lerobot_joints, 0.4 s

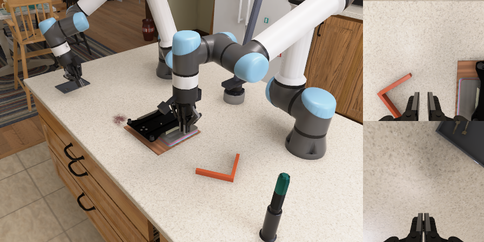R joints -26 17 108 108 82 25, 555 -476 86, -21 26 -94, -79 -61 1, 2. L joints 10 1 113 114 90 10, 500 211 188, 0 0 -100, 0 -100 0, 12. Camera 1036 817 761, -54 -62 -57, -76 65 1
{"right_j1.pos": -26.3, "right_j2.pos": 17.4, "right_j3.pos": 107.9, "right_j4.pos": 107.7, "right_j5.pos": 81.7, "right_j6.pos": 25.1, "right_grip.pos": 2, "left_j1.pos": 9.6, "left_j2.pos": 1.4, "left_j3.pos": 112.6, "left_j4.pos": 114.0, "left_j5.pos": 90.3, "left_j6.pos": 9.8, "left_grip.pos": 14}

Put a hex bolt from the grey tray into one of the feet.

{"right_j1.pos": -19.4, "right_j2.pos": 20.8, "right_j3.pos": 103.6, "right_j4.pos": 97.8, "right_j5.pos": 72.8, "right_j6.pos": 30.9, "right_grip.pos": 0, "left_j1.pos": 13.0, "left_j2.pos": 4.5, "left_j3.pos": 108.4, "left_j4.pos": 112.8, "left_j5.pos": 90.0, "left_j6.pos": -3.5, "left_grip.pos": 14}
